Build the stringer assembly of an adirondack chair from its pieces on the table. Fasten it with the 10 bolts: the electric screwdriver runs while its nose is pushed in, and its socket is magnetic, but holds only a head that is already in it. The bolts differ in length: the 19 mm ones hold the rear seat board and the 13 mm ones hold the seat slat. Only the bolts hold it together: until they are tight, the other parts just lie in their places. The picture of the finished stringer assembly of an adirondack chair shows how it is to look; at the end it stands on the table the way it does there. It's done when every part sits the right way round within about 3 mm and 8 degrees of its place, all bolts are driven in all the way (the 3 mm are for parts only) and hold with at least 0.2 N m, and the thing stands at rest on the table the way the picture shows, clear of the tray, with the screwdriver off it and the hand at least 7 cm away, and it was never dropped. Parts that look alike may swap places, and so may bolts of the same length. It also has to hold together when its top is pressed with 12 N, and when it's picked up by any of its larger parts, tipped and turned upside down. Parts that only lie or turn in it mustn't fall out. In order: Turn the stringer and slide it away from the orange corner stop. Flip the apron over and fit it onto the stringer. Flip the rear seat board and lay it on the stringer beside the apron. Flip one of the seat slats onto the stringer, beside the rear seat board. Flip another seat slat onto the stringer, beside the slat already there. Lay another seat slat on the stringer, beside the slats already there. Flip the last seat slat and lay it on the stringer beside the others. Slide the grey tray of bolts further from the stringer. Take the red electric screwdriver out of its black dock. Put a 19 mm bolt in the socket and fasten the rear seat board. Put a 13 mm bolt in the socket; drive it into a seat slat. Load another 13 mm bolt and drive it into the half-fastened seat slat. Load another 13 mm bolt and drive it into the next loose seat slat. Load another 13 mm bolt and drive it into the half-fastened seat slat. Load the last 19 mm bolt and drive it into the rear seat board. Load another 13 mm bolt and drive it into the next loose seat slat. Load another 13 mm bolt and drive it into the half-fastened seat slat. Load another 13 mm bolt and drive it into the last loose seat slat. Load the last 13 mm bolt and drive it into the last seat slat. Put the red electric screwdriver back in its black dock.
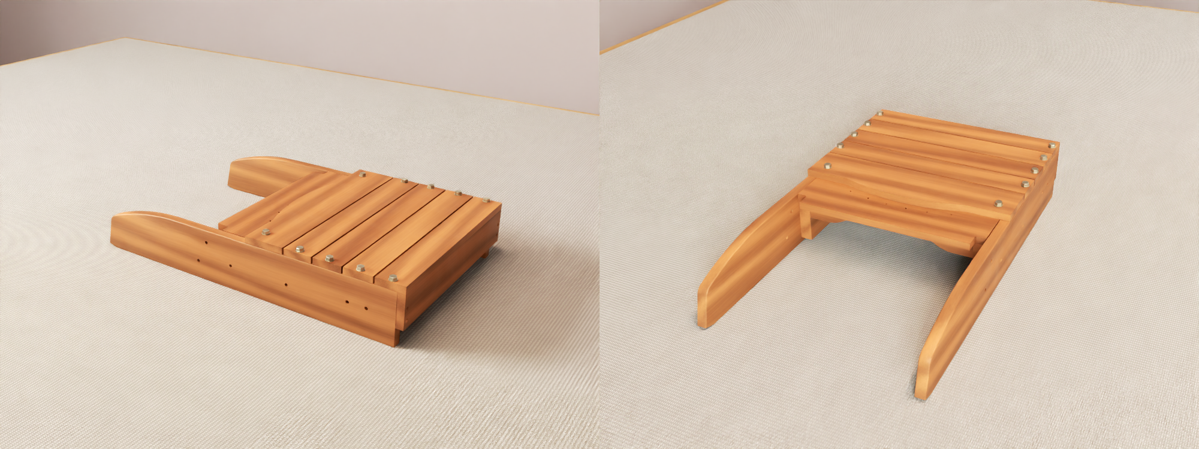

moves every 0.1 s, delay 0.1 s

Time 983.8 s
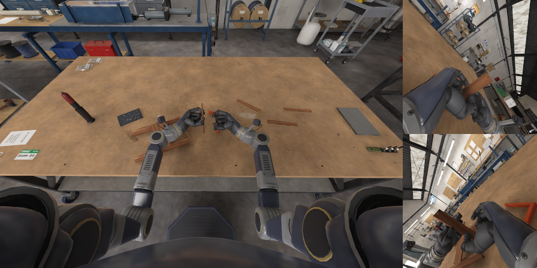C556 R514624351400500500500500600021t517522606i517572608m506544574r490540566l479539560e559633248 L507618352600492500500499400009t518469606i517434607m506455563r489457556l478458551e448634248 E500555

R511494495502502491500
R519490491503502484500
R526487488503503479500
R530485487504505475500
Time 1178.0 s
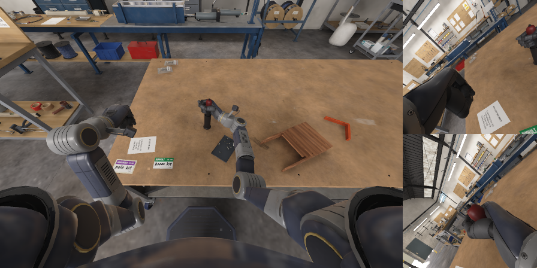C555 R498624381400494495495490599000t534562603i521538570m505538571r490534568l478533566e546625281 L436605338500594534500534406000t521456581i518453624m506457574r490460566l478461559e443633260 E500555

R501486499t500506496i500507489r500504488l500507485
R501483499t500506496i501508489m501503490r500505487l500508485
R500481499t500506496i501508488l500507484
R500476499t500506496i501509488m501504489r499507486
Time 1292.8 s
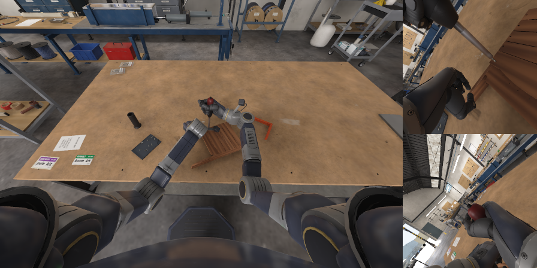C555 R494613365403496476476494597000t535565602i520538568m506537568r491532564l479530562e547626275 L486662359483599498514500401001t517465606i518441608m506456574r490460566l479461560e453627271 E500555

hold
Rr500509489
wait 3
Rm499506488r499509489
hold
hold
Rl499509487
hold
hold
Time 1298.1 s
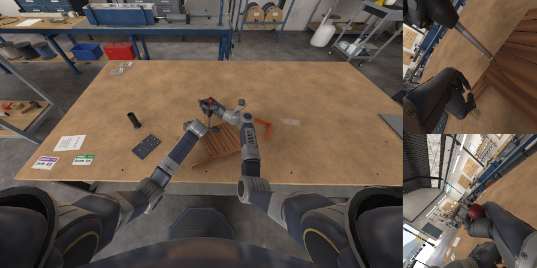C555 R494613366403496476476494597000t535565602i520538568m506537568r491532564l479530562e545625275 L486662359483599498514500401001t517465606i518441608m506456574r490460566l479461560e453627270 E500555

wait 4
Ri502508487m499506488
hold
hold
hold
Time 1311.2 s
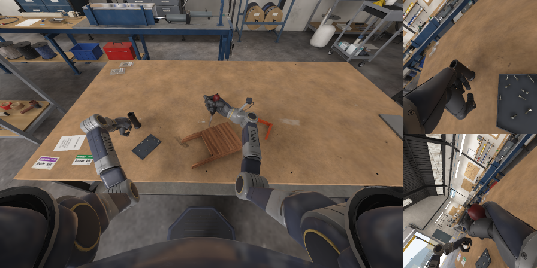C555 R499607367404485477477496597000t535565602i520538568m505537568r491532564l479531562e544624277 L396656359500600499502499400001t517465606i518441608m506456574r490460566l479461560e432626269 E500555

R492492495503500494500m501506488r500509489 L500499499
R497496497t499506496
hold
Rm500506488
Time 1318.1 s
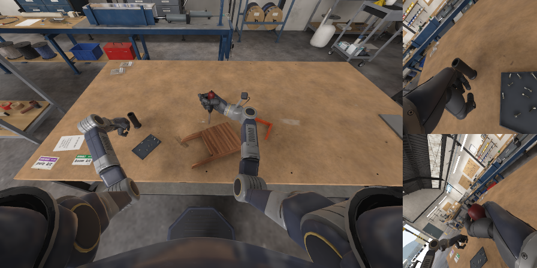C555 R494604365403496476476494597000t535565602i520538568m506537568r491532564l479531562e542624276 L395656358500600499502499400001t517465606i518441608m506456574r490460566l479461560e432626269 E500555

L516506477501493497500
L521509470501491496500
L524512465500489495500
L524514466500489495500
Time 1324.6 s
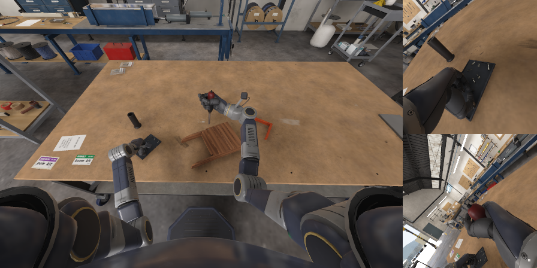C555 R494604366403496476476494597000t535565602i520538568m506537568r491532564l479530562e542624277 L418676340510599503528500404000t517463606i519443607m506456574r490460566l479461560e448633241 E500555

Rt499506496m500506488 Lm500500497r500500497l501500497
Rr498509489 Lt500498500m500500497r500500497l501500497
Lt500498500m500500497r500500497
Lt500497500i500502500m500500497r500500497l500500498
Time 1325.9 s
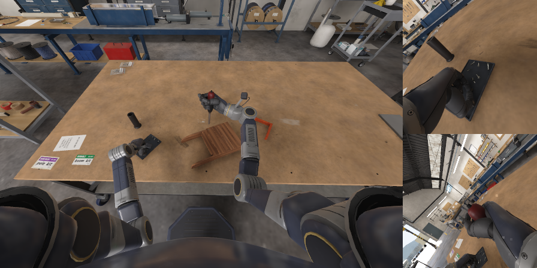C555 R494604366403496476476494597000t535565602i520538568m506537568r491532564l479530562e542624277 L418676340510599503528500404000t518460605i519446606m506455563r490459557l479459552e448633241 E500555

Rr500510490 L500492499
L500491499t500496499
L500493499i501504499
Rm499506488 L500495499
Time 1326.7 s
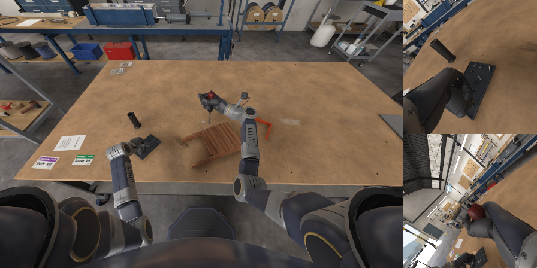C555 R494604365403496476476494597000t535565602i520538568m505537568r491532564l478530562e542624276 L418673340510599503528500404000t518460606i520447608m506455563r490457556l478458551e448633242 E500555

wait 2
Rl500509487 L500497499501500499500
L500495499501500497500
L499492499501500495500
Rr498509490 L499488500502501493500
L499485500503502491500
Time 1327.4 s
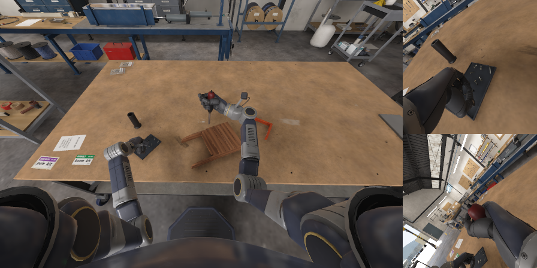C555 R494604365403496476476494597000t535565602i520538568m505537568r491532564l479530562e542624276 L418671340515599504528499404000t518460606i520447608m506455563r490457556l478458551e448633242 E500555

L499482500503502489500t500495498i500505498
R498497498 L500480500503502486500t501495498
R495495497 L500478501504503484500
R491493495r499509490 L501477501504503484500t501495497
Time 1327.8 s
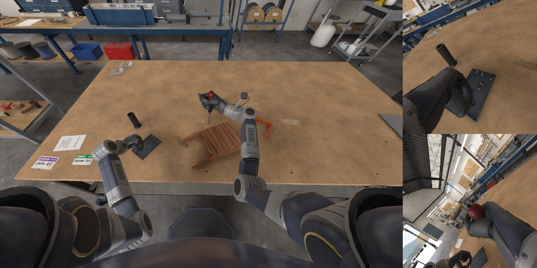C555 R494604365403496476476494597000t535565602i520538568m505537568r490532564l479530562e542624276 L418663340531595508525500403000t517460606i519447608m506455563r490457556l478458551e447633246 E500555

R487490493 L503477501504503483500i501504497
R481487491 L505479502503503483500
R477484489m501506488 L506480502503503483500
R472481487t498505497 L509482502503503483500
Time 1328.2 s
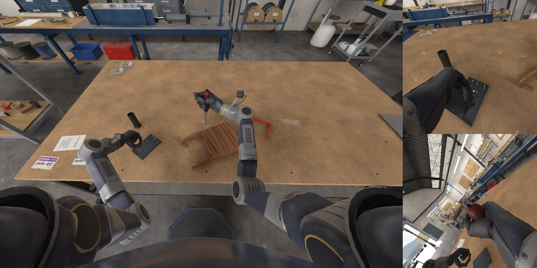C555 R488600363403496476476494597000t535565602i520538568m505537568r491532564l479530562e541625274 L420654341554584511521500402000t517459606i519447608m506455563r490457556l478458551e443632252 E500555

R468478486500500499500 L510483503503503483500
R465476485 L512484503503503482500
R464475484m500506488r500509490 L513485503503502482500
R464476484 L515487503502502483500
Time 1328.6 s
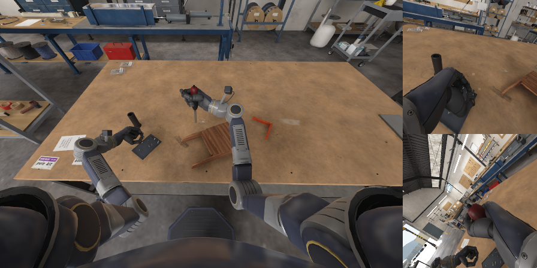C555 R474592357403496476476495597000t535565602i520538568m506537568r491532564l479530562e538625272 L425646343574566512516499401000t517459606i519447608m506455563r490457556l478458551e441631256 E500555

R466477485 L517488504502503483500
R469481487i501508487 L519489504503503483500
R472485489 L521490504502503483500
R476489490 L522492504502503482500
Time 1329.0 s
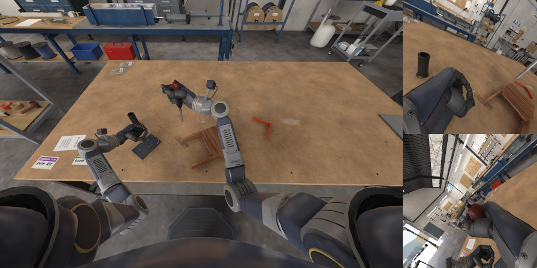C555 R459582351403496476476495597000t535565602i520538568m506537568r491532564l479530562e534624272 L433640345589544511512500401000t517459606i519447608m506455563r490457556l478458551e441631257 E500555

R479493492 L524493505502503482500
R484497495t499506496 L525494505501503483500
R487500496 L526495505501503483500
R490503497m499506488r499509490 L527497504501502483500
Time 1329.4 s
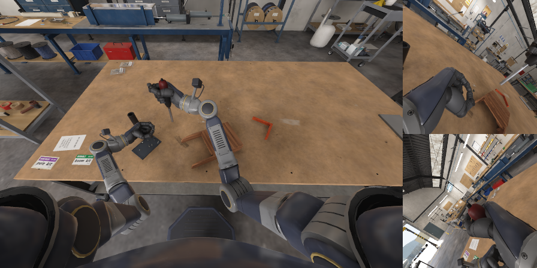C555 R449580348403496476476495597000t535565602i520538568m506537568r491532564l479530562e530623272 L443636348598518507507499400000t517459606i519447608m506455563r490457556l478458551e443631257 E500555

R493504498 L527498504501502484500
R495504499 L524498504501502486500
R496503499 L521498504500502488500
R498502499 L518499503500501490500
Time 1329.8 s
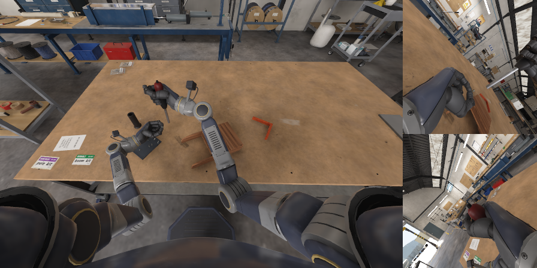C555 R445581348403496476476495597000t535565602i520538568m505537568r491532564l479530562e529623272 L454634350600494503503500400000t517459606i519447608m506455563r490457556l478458551e445632257 E500555

R499500498 L515499501501501492500
R500499498m500506488 L511500500500501494500
L507499500500501496500
Rr498509490 L504499500
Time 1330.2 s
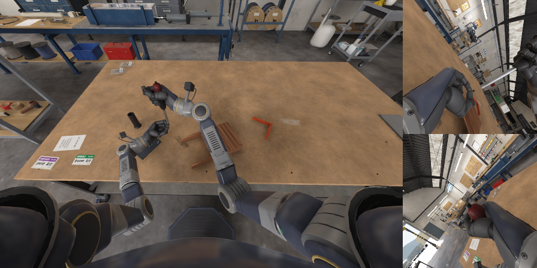C555 R444582348403496476476495597000t535565602i520538568m505537568r491532564l479530562e529623271 L460633351598481501501500400000t517459606i519447608m506455563r490457556l478458551e446632256 E500555

hold
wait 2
Lt501494497i501505497
Lt502490494i502510494m500500501r500500501l500500501
Rr499509490 Lt502484490i503514490
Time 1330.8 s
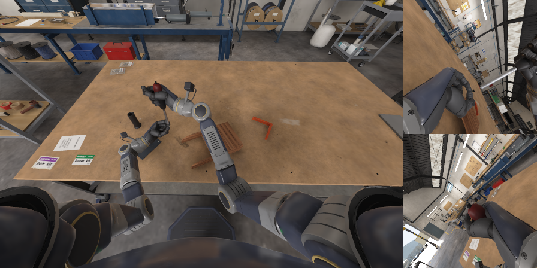C555 R444582348403496476476495597000t535565602i520538568m505537568r490532564l478530562e529623272 L461633352598480501501500400000t517459606i519447608m506455563r490457556l478458551e446632257 E500555

hold
Lt503484489i504515489r500500499
Lt503484489l500500499
Rm501506488r500509490 Lm500500499
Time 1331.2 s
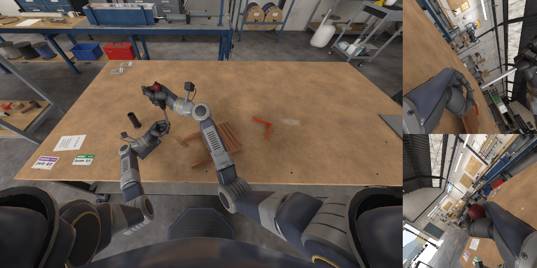C555 R444582348403496476476495597000t535565602i520538568m505537568r491532564l479530562e529623272 L461633352598480501501500400000t517459606i519447608m506455563r490457557l478458552e446632257 E500555

Re508501506 Le506500503
hold
L502499499500500500500
hold
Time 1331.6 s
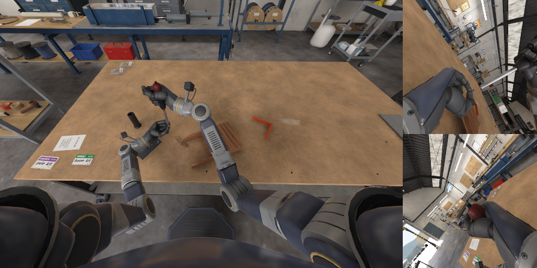C555 R444582348403496476476495597000t535565602i520538568m506537568r491532564l479530562e531623273 L461633352598480501501500400000t517459606i519447608m506455562r490457556l478458551e448632258 E500555

hold
Rm500506488
hold
hold
Rr499509489
hold
Rm499506489
hold
hold
Rl500509488
hold
hold
Rr498509490
Rm500506488
hold
hold
hold
hold
Rr499510490l500509487
hold
hold
Rm501506488
Rr500509490
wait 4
Rm500506488
hold
Rr499509490
hold
Ri502508487
hold
Rm499506488
R501500499
R502502499
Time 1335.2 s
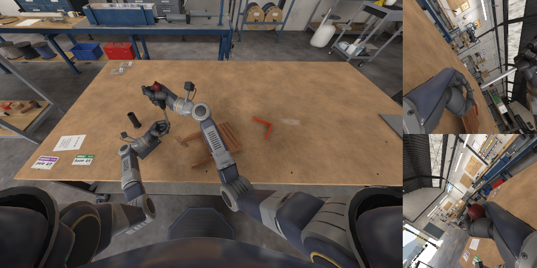C555 R444582348403496476476495597000t535565602i520538568m506537568r491532564l479531562e531623273 L461633352598480501501500400000t517459606i519447608m506455562r490457556l478458551e448632257 E500555

R502504499
R502506499i501508487
R502507499r498509490
R502506499
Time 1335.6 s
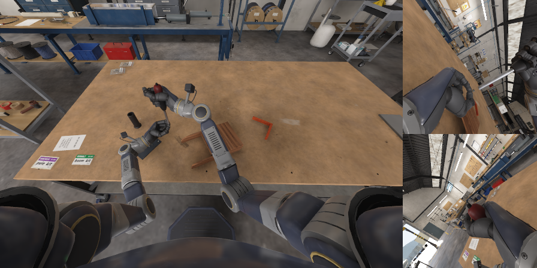C555 R444584348403496476476495597000t535565602i520538568m505537568r491532564l479531562e532624272 L461633352598480501501500400000t517459606i519447608m506455562r490457556l478458551e448632257 E500555

R502504499m500506488
R502502499
R501502499
R500502499
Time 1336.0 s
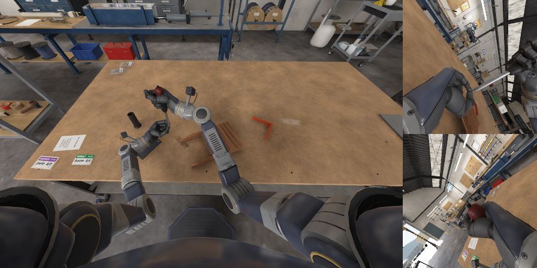C555 R444587348403496476476495597000t535565602i520538568m505537568r490532564l479531562e532624271 L461633352598480501501500400000t517459606i519447608m506455562r490457556l478458551e448632257 E500555

R500503499r499509490
R499503498
R499503498
R500503498
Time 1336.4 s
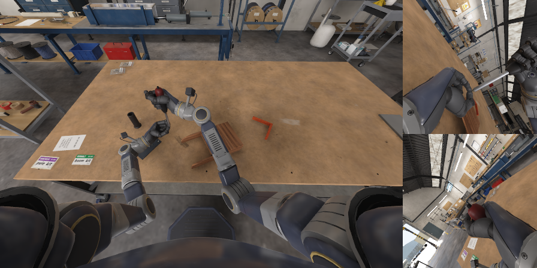C555 R444587348403497476476495597000t535565602i520538568m505537568r491532564l479531562e532624271 L461634352598480501501500400000t517459606i519447608m506455562r490457556l478458551e448632257 E500555

hold
Rr500509490
Rm501506488
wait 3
R500503498m500506488l500508486
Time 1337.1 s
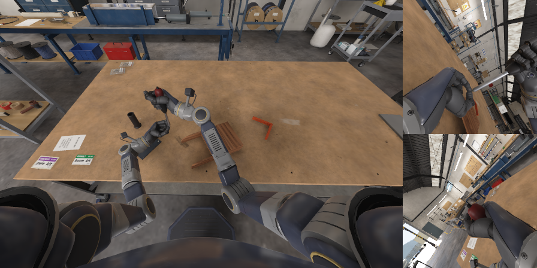C555 R444588348403497476476495597000t535565602i520538568m506537568r491532564l479531562e532624271 L461633352598480501501500400000t517459606i519447608m506455562r490457556l478458551e448632257 E500555

R500503497r499509490
R500505497
R500506497
R500506497i501508487
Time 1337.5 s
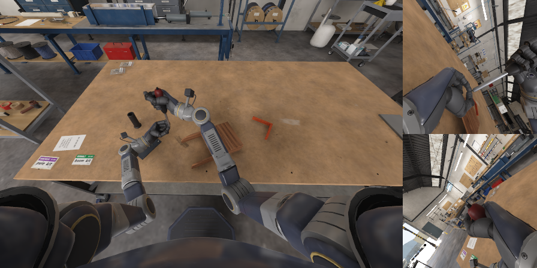C555 R443589348403497476476494597000t535565602i520538568m506537568r491532564l479530561e532624271 L461633352598480501501500400000t516459606i519447608m506455562r490457556l478458551e448632257 E500555

R500505497m499506488
Rt498507496r498509490
hold
hold
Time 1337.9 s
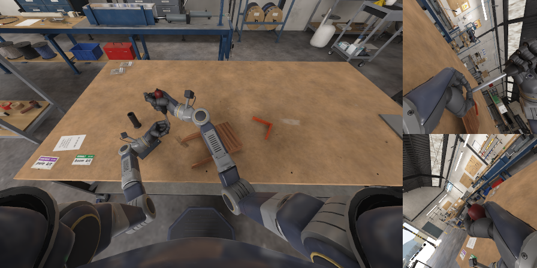C555 R443589347403498476476494597000t535565602i520538568m505537568r491532564l479530561e533625271 L461634352598480501501500400000t517459606i519447608m506455562r490457556l478458551e448632257 E500555

hold
R501503498499500501500
R501502497
R502500498
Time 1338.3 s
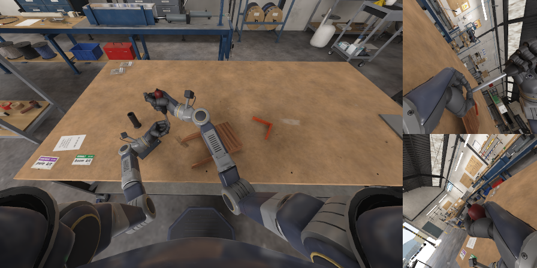C555 R443589347403498476476493597000t535565602i520538568m505537568r490532564l479530561e533625271 L461633352598480501501500400000t517459606i519447608m506455562r490457556l478458551e448632257 E500555

R503499499t499507495
R503498499
R503498499m500506488r499509490
hold
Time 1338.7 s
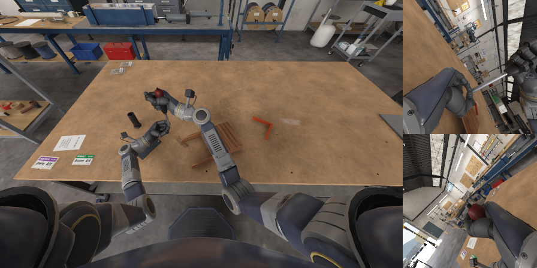C555 R444588347403497476476493597000t535565602i520538568m505537568r490532564l479530561e533625271 L461633352598480501501500400000t517459606i519447608m506455562r490457556l478458551e448632257 E500555

Rl500509487
hold
Rr500510490
Li504515489
Lt502488492i502512492
Lt502490494i502509494
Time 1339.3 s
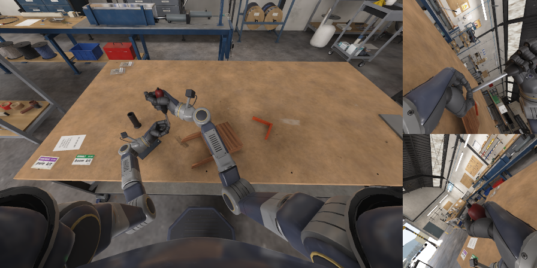C555 R444588347403497476476494597000t535565602i520538568m505537568r491532564l479531562e533625271 L461633352598480501501500400000t517459606i519447608m506455562r490457556l478458551e448632257 E500555

Lt501492496i501507496
L501499499t501494496i501506496
Rr499509490 L501503499t501495497i501505497
Rt499506496 L501507499i501504497
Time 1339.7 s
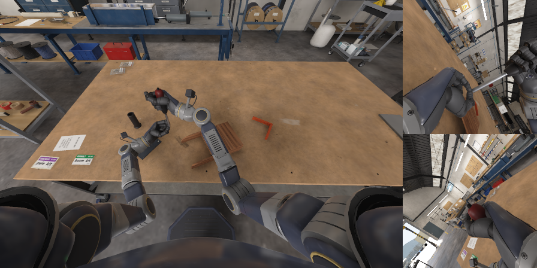C555 R444588347403497476476494597000t535565602i520538568m505537568r491532564l479531562e533625271 L461633352598480501501500400000t517459606i519447608m506455562r490457556l478458551e448632257 E500555

L500510499t500496498i500504498
L500513499m500500501
L500511499i501503498r500500501l501500501
L501508499i500503499m500500502
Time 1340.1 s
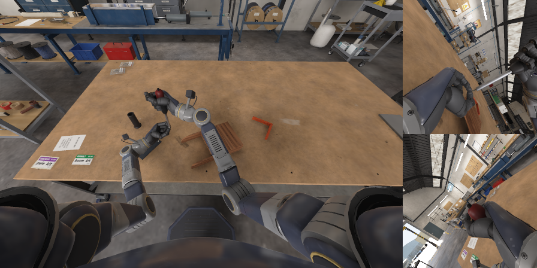C555 R444589347403496476476494597000t535565602i520538568m505537568r491532564l479530562e533625270 L461638352598480501501500400000t518459606i519449607m506455562r490457556l478458551e447631258 E500555

Rt498506496m501506488 L501504499i500502499
Rr498509490 L501498499r500501501l500500501
Lm500500501
Rl499509487
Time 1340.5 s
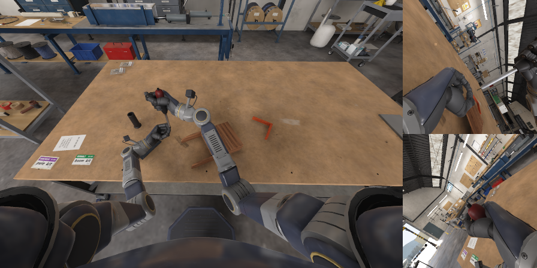C555 R444589347403496476476495597000t535565602i520538568m506537568r491532564l479530562e533625270 L461639352598480501501500400000t518459606i519448607m506455564r490457557l478458552e447631259 E500555

Rm500506488
hold
Rl500509487 Lm500500501l501501501
L501500499r500500501
Rr499509490 L501501498
hold
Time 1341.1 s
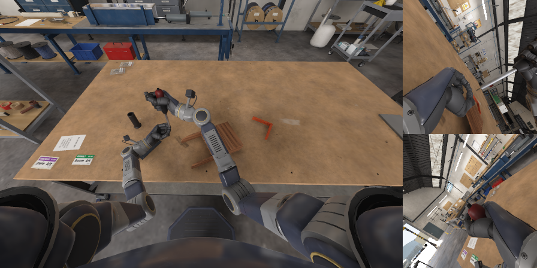C555 R444589347403496476476495597000t535565602i520538568m506537568r490532564l478530562e533625270 L461640352598480501501500400000t518458606i519448607m506455565r490458558l479459553e447631259 E500555

L501500499
hold
Rm499506488
Rr500510490
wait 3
Rm500506488
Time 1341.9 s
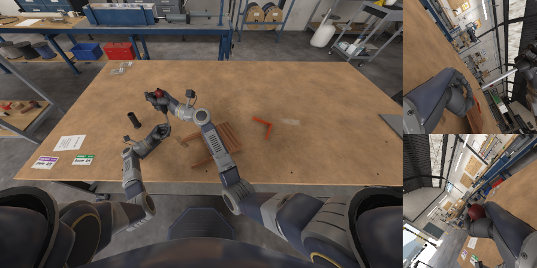C555 R444589347403496476476495597000t535565602i520538568m505537568r491532564l478530562e533625270 L461640352598480501501500400000t518458606i519448607m506455565r490458559l479460553e447631259 E500555

hold
hold
Rr499509490
hold
Rt499505496
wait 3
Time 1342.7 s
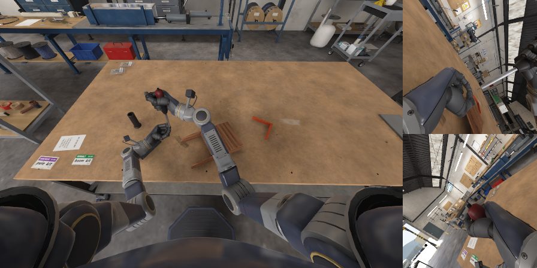C555 R444589347403496476476495597000t535566601i520538568m505537568r491532564l478530562e533625270 L461640352598480501501500400000t518458606i519448607m506455565r490458559l479460553e447631259 E500555

hold
hold
Rt499505497
Rr498509490
Rm501506488
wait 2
Rt499505497
hold
Rm500506488r499509490l501509487
hold
R501498499 L499499499
